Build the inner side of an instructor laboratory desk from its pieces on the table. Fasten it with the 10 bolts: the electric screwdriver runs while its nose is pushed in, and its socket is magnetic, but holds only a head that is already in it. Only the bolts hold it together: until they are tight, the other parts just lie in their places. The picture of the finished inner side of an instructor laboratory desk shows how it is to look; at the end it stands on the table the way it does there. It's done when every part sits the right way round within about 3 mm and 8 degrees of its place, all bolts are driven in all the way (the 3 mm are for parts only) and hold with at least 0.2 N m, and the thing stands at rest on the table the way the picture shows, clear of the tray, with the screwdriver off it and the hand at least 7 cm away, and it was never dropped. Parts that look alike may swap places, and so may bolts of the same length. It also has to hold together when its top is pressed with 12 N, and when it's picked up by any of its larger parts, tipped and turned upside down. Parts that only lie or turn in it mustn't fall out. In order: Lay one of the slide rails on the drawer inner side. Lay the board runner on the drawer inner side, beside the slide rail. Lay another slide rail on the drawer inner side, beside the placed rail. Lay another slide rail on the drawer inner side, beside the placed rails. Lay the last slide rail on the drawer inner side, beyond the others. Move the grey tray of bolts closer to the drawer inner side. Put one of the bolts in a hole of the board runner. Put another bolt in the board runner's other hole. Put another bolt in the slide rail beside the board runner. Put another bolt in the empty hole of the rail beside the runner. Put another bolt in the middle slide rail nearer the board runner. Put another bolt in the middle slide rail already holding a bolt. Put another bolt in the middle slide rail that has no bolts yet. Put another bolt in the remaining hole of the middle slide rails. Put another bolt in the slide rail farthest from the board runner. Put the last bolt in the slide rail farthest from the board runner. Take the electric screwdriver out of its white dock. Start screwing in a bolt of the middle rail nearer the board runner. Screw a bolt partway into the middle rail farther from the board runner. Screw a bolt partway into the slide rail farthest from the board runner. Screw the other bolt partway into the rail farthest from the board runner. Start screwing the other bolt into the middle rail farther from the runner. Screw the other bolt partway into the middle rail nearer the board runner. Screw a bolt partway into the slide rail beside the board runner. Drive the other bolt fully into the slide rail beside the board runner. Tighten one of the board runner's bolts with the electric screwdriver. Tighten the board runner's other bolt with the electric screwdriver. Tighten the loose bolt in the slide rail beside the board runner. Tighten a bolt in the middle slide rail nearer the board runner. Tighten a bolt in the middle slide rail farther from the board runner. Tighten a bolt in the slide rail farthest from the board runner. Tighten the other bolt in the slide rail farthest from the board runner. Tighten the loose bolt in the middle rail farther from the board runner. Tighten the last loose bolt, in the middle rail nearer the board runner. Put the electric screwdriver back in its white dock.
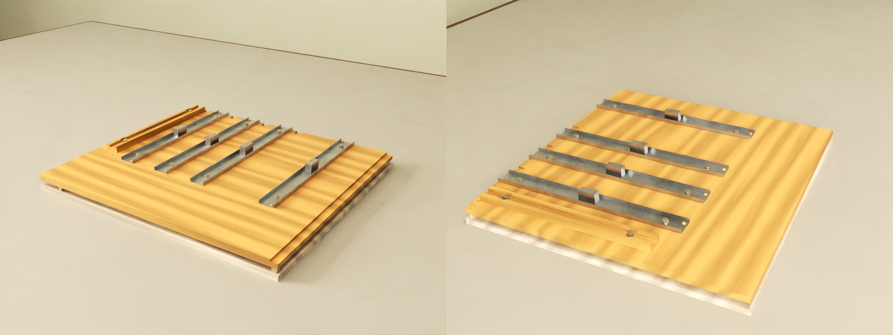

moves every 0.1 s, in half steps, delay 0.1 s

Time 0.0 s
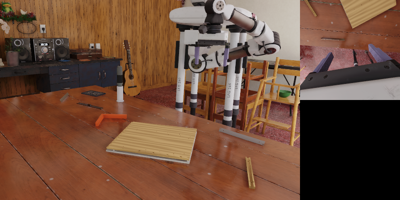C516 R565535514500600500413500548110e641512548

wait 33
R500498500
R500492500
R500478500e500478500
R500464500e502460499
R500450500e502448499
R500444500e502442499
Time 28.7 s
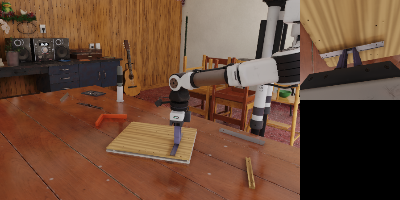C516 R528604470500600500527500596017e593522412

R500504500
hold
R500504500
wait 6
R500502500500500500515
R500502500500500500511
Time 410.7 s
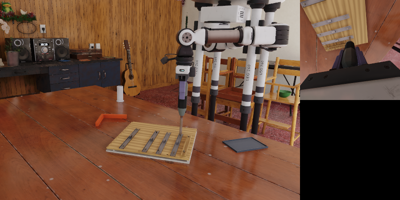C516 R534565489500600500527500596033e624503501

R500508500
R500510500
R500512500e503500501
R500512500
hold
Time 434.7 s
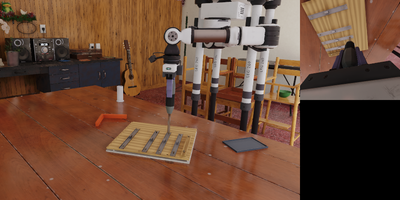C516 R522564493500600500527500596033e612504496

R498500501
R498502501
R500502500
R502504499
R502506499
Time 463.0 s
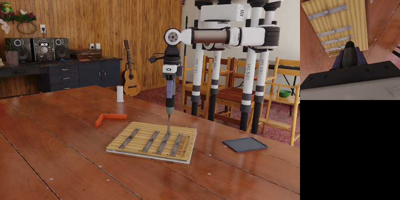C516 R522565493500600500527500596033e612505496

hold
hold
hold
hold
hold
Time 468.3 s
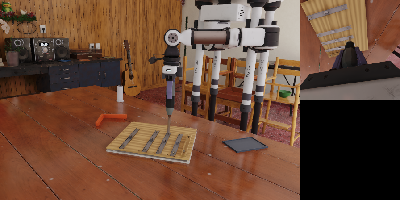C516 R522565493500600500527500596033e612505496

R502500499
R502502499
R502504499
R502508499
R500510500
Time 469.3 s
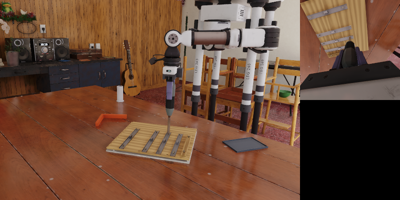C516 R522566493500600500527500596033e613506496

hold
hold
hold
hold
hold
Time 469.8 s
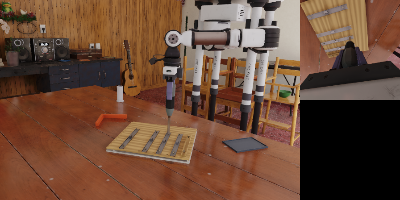C516 R522566493499600500527500596033e613506496

hold
hold
hold
hold
hold
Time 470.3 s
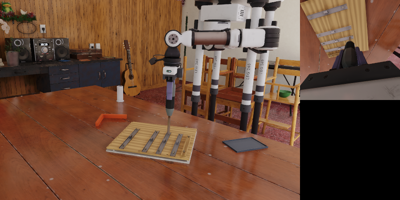C516 R522566493499600500527500596033e613506496

hold
hold
hold
hold
hold
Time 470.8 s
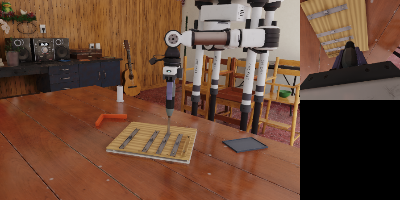C516 R522566493499600500527500596033e613506496

hold
hold
hold
hold
hold
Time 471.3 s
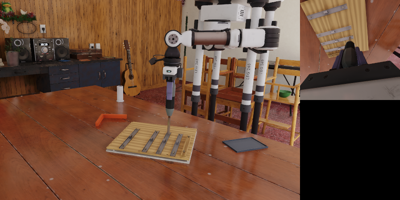C516 R522566493499600500527500596033e613506496

hold
hold
hold
hold
hold
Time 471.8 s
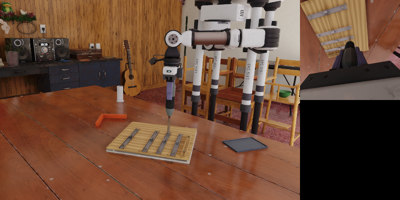C516 R522566493499600500527500596033e613506496

hold
hold
hold
hold
hold
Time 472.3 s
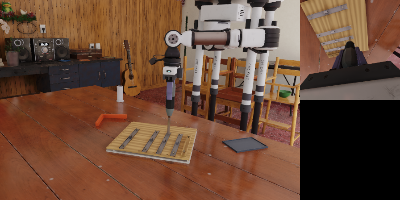C516 R522566493499600500527500596033e613506496

hold
hold
hold
hold
hold
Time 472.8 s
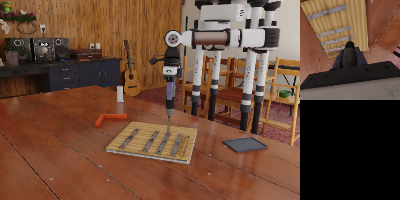C516 R522566493499600500527500596033e613506496

hold
hold
hold
hold
hold
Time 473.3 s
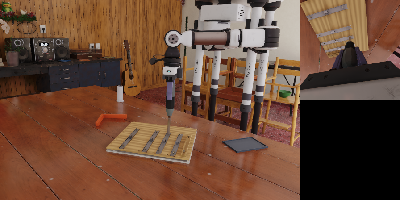C516 R522566493499600500527500596033e613506496

hold
hold
hold
hold
hold
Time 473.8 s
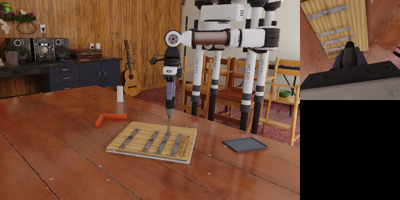C516 R522566493499600500527500596033e613506496

hold
hold
hold
hold
hold
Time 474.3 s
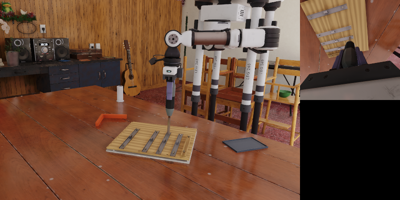C516 R522566493499600500527500596033e613506496

hold
hold
hold
hold
hold
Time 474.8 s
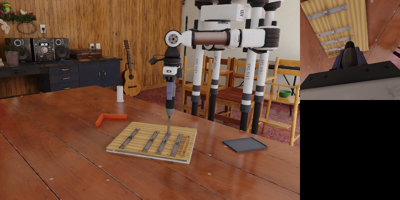C516 R522566493499600500527500596033e613506496

hold
hold
hold
hold
hold
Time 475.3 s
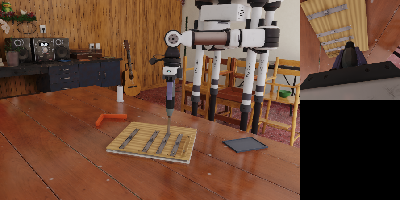C516 R522566493499600500527500596033e613506496

hold
hold
hold
hold
hold
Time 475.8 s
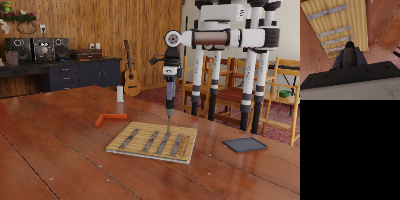C516 R522566493499600500527500596033e613506496

hold
hold
hold
hold
hold
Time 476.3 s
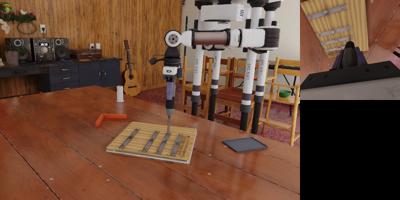C516 R522566493499600500527500596033e613506496

hold
hold
R500498500
R500486500
R500474500
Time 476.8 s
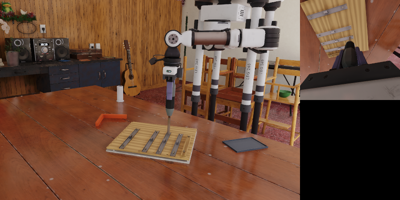C516 R522566493500600500527500596033e613505496

R502462499
R502470499
R500484500
hold
R500498500
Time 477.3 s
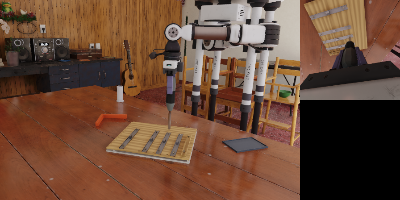C516 R522560493500600500527500596033e612503496

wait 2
R498498501
R482498505e483492496
R463500510
R447500514499500498500
R444502515
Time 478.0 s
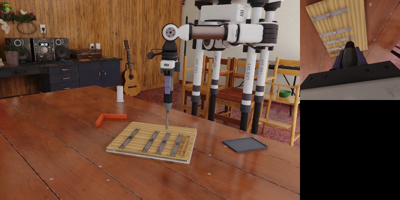C516 R517561494500600500527500596033e606502495

R447500514
R457500512500500500500e457496493
R475498507
hold
hold
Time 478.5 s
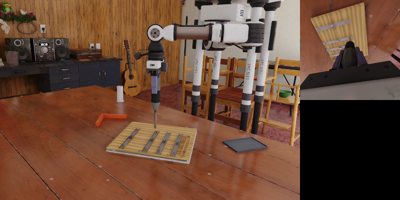C516 R507561497501600499527500596033e596502493

hold
hold
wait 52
R508502499
R514506497
R512506498
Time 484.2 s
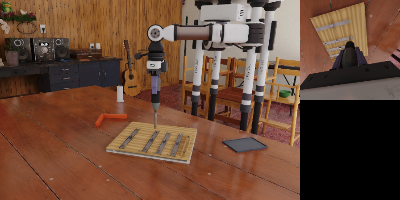C516 R508562497501600499527500596033e598503493

R504504499
R500504500
R500504500
R500502500
R500502500
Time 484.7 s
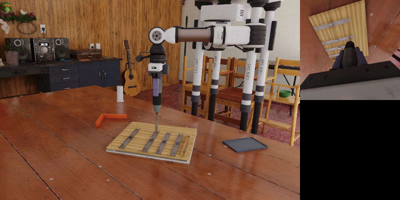C516 R509564496501600500527500596033e598504493

hold
R500500500
R500500500
R501502502
R501504502
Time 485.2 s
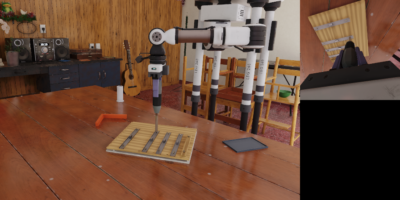C516 R509565496501600499527500596033e598504493

R500508500
R500512500
R500512500
R500512500
hold
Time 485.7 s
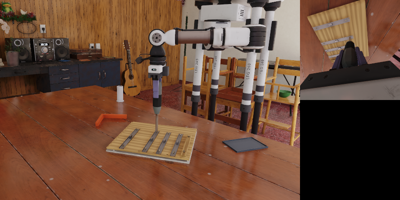C516 R509566497501600499527500596033e598505493

hold
hold
hold
hold
hold
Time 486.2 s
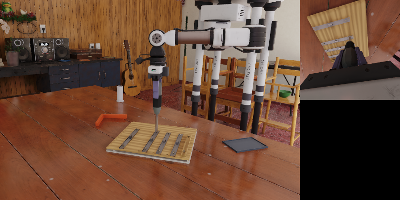C516 R509566496501600499527500596033e598505493

hold
R500508500
hold
R500508500
hold
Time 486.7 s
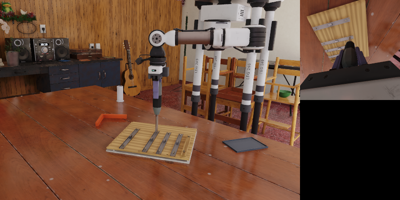C516 R509566496501600499527500596033e598505493

hold
hold
hold
hold
hold
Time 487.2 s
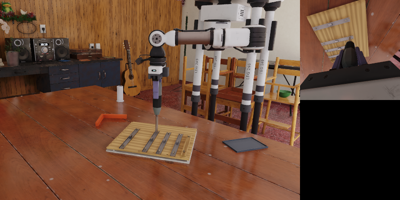C516 R509566496501600499527500596033e598505493

hold
hold
R500502500
R500488500
R500476500e501482502
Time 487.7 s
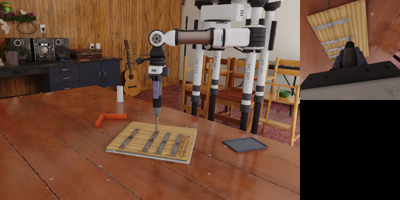C516 R509566496501600499527500596033e598505493

R500466500
R500466500
R500480500
hold
hold
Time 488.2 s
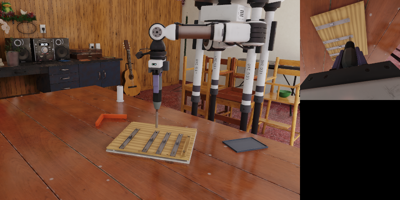C516 R509560496501600499527500596033e598502493

hold
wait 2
R489498504
R471498509
R447500514
R430500518e430498495
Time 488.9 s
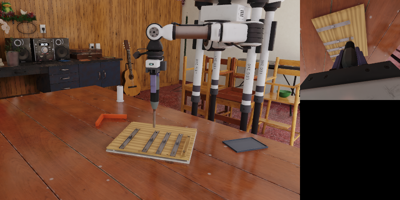C516 R503561498501600500527500596033e593502493

R426500520
R432498519
R444498515
R455498511e455496505
R471498507
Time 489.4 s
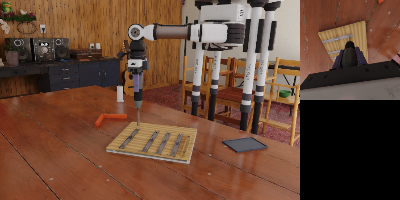C516 R487561503501600500527500596033e576502493

hold
hold
hold
hold
hold
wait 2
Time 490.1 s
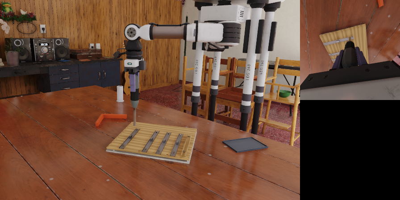C516 R485561503501600499527500596033e574502494

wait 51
R506502498
R513506495
R514508497
R508506499
R502506499
R502504499
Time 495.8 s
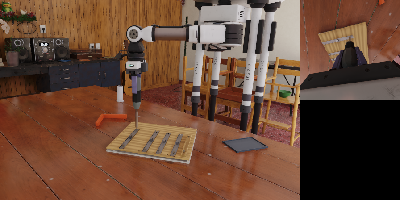C516 R487563502501600499527500596033e577503493

R500502500
R500502500
R500502500
hold
R503500501
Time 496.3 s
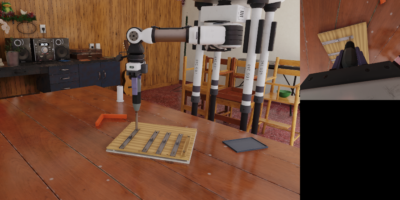C516 R487565502501600499527500596033e577504493

R501502502
R500504500
R500506500
R502510499
R500510500
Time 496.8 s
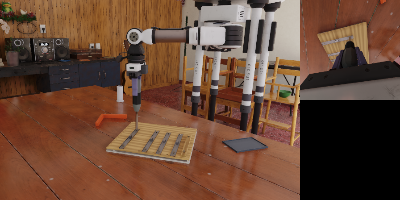C516 R488566502501600499527500596033e577505493

hold
R500508500
hold
hold
hold
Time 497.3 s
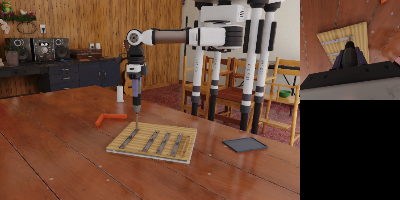C516 R488566502501600499527500596033e577505493

hold
hold
hold
hold
hold
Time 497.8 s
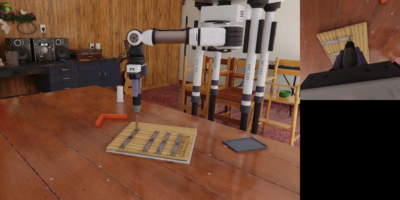C516 R488566502501600499527500596033e577505493

R500506500
hold
hold
hold
hold
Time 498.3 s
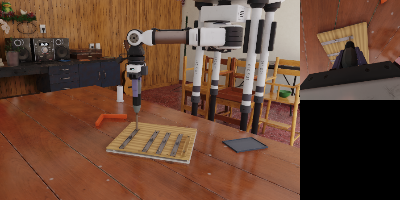C516 R488566502501600499527500596033e577505493

hold
hold
hold
hold
R500502500
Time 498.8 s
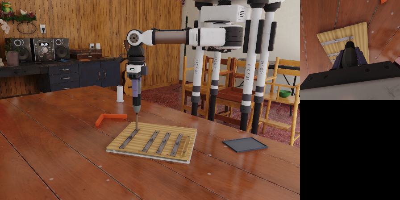C516 R488566502501600499527500596033e577505493

R500490500
R500476500
R500466500e498478501
R500464500
R498478501
